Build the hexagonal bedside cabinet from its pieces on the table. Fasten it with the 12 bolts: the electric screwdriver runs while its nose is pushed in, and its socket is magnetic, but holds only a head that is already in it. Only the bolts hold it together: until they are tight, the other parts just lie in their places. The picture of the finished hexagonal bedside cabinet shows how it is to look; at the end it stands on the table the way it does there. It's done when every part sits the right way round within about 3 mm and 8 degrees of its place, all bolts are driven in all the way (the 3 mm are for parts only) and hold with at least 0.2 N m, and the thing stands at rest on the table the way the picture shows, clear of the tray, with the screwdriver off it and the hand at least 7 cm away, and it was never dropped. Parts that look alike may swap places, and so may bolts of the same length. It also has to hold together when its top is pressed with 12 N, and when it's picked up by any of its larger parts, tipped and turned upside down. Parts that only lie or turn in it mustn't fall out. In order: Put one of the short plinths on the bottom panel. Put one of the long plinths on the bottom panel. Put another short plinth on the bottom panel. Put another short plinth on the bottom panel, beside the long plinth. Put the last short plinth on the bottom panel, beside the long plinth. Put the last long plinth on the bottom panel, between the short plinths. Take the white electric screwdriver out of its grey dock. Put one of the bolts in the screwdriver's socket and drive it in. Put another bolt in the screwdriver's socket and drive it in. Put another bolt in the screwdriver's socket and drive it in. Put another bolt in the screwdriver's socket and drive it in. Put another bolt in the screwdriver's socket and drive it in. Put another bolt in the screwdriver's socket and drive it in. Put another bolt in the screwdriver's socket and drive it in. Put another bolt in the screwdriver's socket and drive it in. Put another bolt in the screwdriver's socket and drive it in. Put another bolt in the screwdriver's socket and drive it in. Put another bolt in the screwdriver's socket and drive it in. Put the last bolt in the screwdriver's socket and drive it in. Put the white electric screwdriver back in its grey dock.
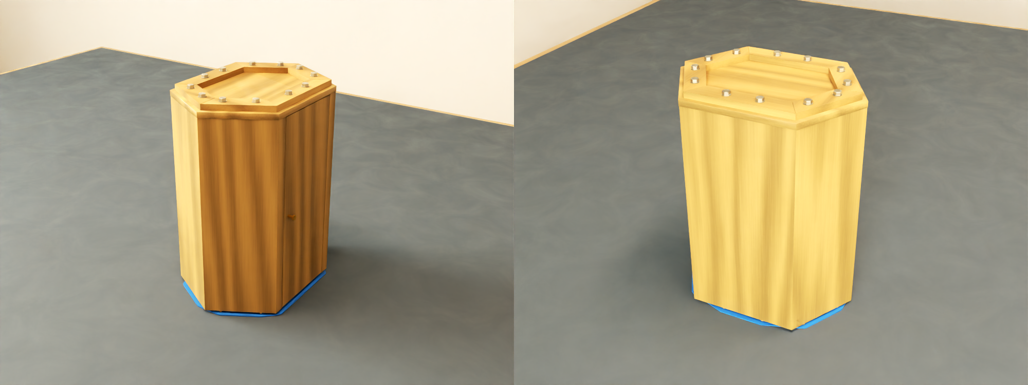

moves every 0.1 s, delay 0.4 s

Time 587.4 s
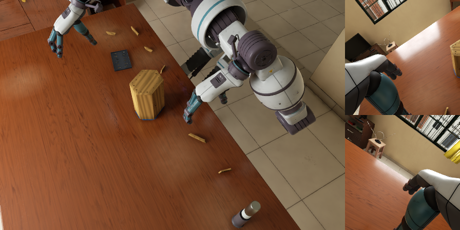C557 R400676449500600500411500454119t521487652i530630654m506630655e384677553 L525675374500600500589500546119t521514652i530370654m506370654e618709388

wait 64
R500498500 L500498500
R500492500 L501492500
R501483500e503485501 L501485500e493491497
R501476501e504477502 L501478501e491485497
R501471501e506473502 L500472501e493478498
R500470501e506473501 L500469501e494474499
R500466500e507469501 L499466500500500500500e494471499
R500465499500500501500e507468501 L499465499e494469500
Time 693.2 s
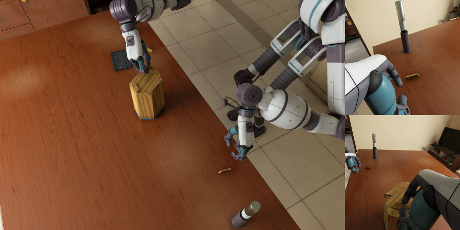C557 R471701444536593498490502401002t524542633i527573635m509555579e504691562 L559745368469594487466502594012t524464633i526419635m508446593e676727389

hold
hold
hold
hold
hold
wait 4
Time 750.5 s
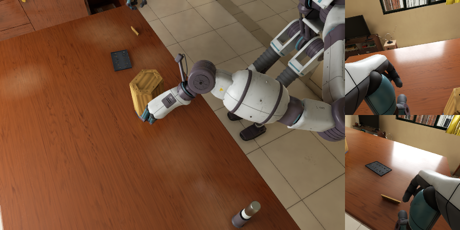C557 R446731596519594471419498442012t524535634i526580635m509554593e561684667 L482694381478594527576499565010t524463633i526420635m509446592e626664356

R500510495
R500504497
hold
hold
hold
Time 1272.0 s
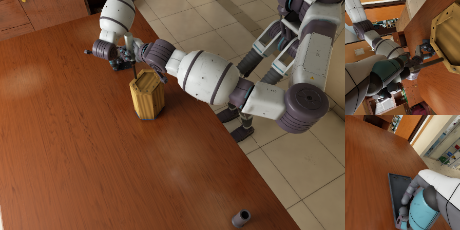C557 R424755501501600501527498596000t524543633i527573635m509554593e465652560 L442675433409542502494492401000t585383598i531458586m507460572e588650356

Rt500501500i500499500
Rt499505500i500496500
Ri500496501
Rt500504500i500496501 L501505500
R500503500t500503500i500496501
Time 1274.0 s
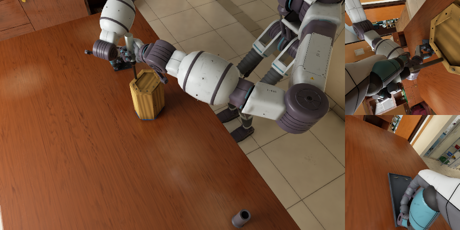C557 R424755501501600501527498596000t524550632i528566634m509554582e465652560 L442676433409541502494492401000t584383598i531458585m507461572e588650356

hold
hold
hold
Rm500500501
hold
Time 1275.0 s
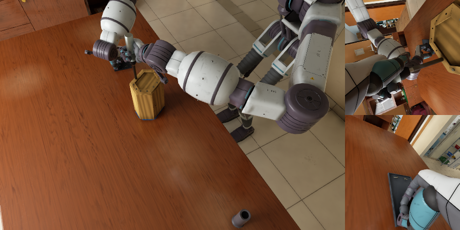C557 R424755501501600501527498596000t524549633i528565634m509555583e466658563 L442676433409541502494492401000t585383598i531458586m507460572e588650356

hold
hold
hold
hold
hold
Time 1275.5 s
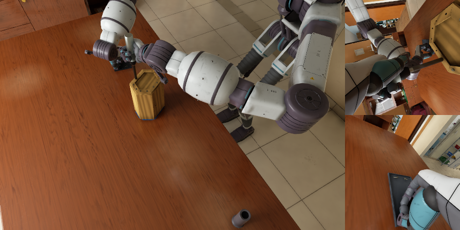C557 R424755501501600501527498596000t524549633i528565634m509555583e466658563 L442676433409541502494492401000t584383598i531458586m507460572e588650356

hold
hold
hold
R499501500 L502505498502500501500
R499500500e499494497 L503504495505500503500
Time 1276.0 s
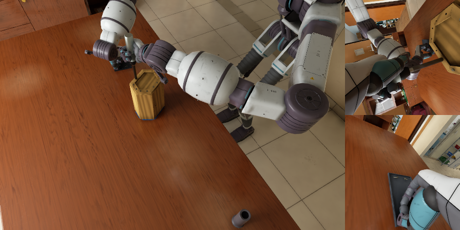C557 R424755501501600501527498596000t524549633i528565634m509555583e466658563 L442676433409541502494492401000t584383598i531458586m507460572e588650356

R500497500 L506502489510500505500
R501493499e498487498 L509502484514500508500
R503489499i500499500 L511502481517500510500e529556500
R503484497e498483499 L511503480518500510500e529555503
R504485498e498482498 L511504481517500510500e526555507
R504486498 L510505483516500509500
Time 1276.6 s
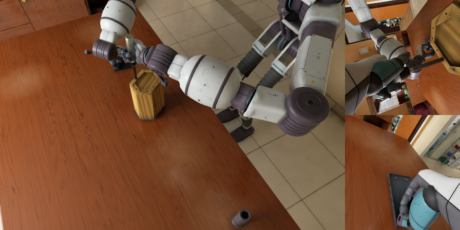C557 R424754501501600501527498596000t524549633i528565635m509555583e466657563 L443675431408538505494498400000t585383598i531458586m507460572e591655355

R504490499e499489499 L507504486511500507500
R503493499 L504501492506500504500
R502496500 L503497496503500502500
L502493498
L501492499
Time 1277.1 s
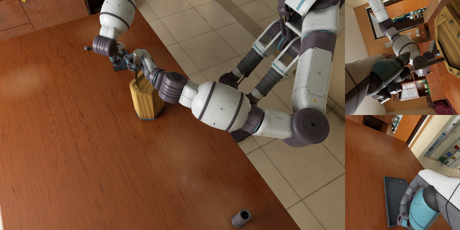C557 R425748500500600501527499596000t524549633i528565635m509555583e465649563 L448674422403521513493526404000t585383598i531458586m507460572e604681357

L500492499
R500501500
hold
hold
hold
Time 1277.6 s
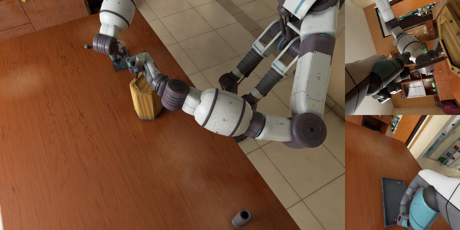C557 R426746500501600501527498596000t524549633i528565635m509555583e465647563 L449672419402516514492532406000t585383598i532458586m507460572e606687359

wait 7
L501499500
hold
hold
hold
hold
hold
hold
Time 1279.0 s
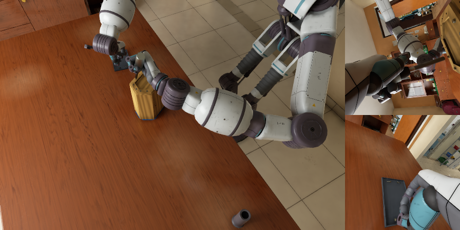C557 R426746500501600501527498596000t524549633i528565635m509555583e465647563 L449671419402516514492532406000t585383598i532458586m507460572e606686358

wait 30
R500498500500501500500 L500498501
R500496500498502499500 L500495502499501499500
R500492500495505498500 L499489506497502499500
R501489501493508497500 L497484512496504499500
R501485502490510496500 L493480523494506498500
R502483502488512495500 L489478532492507497500
R501482503487513494500 L486479540491508496500
R503482502487514494500t500504498 L485482545490509496500
R504482501486514494500i500498499m500500499 L485486548489510496500
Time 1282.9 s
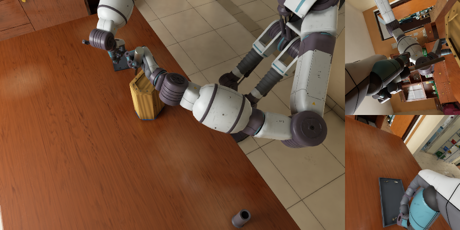C557 R427742500504600494535504593000t524549633i528565635m509555583e465646566 L448667422403517517488528405000t585383598i532458586m507460572e604683358

R505482500486514494500t500505498i500497499m500500498 L485488549489510496500e457465512
R506482500486513494500m500501497 L484491549489510496500
R507483499487513494500m500501497 L484492550490510496500
R507483499486513494500 L484495548490509496500
R508484499486514494500e509501530 L485498545490508496500
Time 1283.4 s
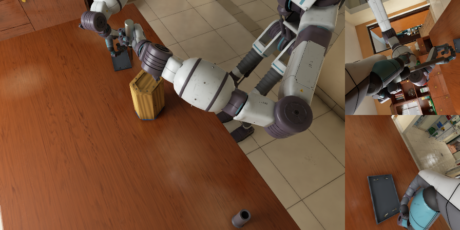C557 R428733499509595470557520580000t524550633i528565635m509555583e467645580 L441659445408525528474512404000t585383598i532458586m507460572e586667359

R508484499486514494500 L487501539491507497500
R509484498486513494500 L489503532493507497500
R510485497486513494500m500500499 L493508523495505497500
R510484496486514494500 L496507516496503498500
R511485496487514494500t501505497 L498507509
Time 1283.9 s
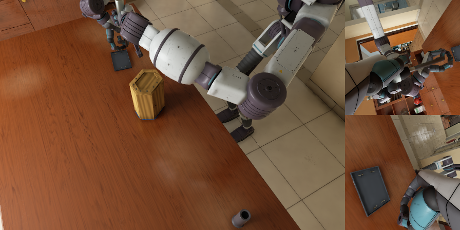C557 R432724498507585448577529557000t524550633i528565635m509556579e470646595 L433657469414536537459497409000t585383598i532458586m507460572e564653370

R512485496486513494500 L499505505499501499500
R512487495486513494500 L500504501
R511487495486514494500
R511486494486514495500 L500499499499500500500
R512486494486513495500 L500499500
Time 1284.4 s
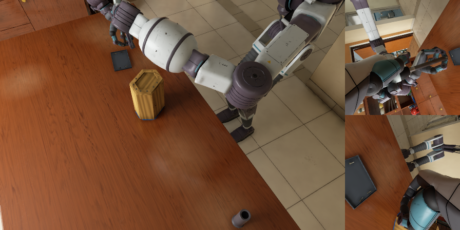C557 R436715495500570429590531530000t524550633i528565635m509556578e476648610 L430661479418540540453492412000t585383598i532458586m507460572e554650377

R513486494486513495500
R513488493486513494500
R512488492485513494500
R512488491485513494500
R511488490486514495500
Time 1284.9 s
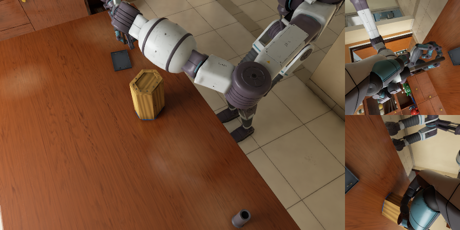C557 R441707491487553416597525501000t524550633i528565635m509556578e484652624 L430661479418540541452491412000t585383598i532458586m507460572e554650378

R512489489486514495500e514504517 L501499500
R511490487486514495500
R509492485486513495500
R505494484486513495500
R503497483487513495500
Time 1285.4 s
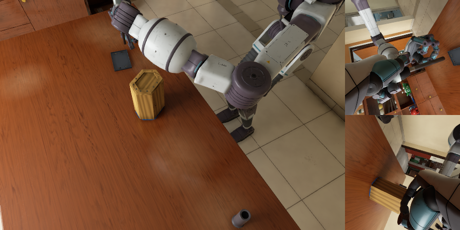C557 R446700486470535411595513472000t524550633i528565635m509556578e492655634 L429661479418540541452491412000t585383598i532458586m507460572e554650378

R500499484489511496500
R499500486491508497500
R497502490494506498500
R498502493
R499501496498501500500
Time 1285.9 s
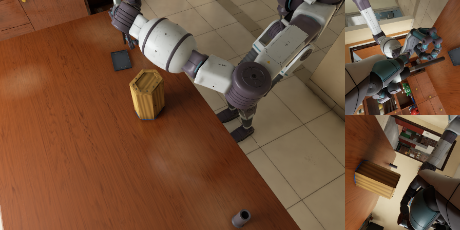C557 R448695479452519415586495450000t524550633i528565635m509556578e496660638 L430661479418540541453491412000t585383598i532458586m507460572e554650377

hold
hold
hold
hold
hold
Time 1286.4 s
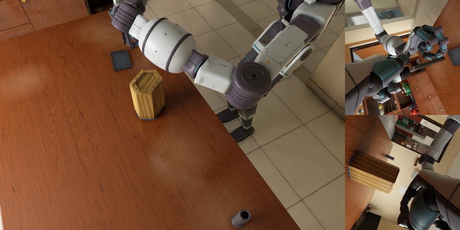C557 R447696475446514417583489445000t524550633i528565635m509556578e496667636 L430661479418540541453491412000t585383598i532458586m507460572e554650377

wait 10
Rt502505497
hold
hold
hold
Rt501505497
hold
hold
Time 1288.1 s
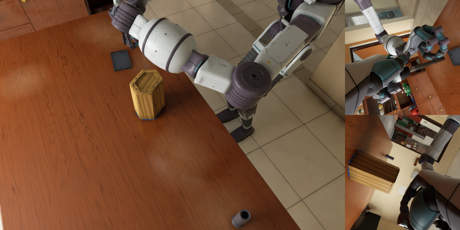C557 R447696475446514417583489445000t524550633i528565635m509556578e496667637 L430661479418540541453491412000t585383598i532458586m507460572e554650377

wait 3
R500499499
R498499498500501500500
R496500497500502501500
R495500496500504501500
R494500494500504500500
R496499494500504500500i500498499
R498498496
R500497497
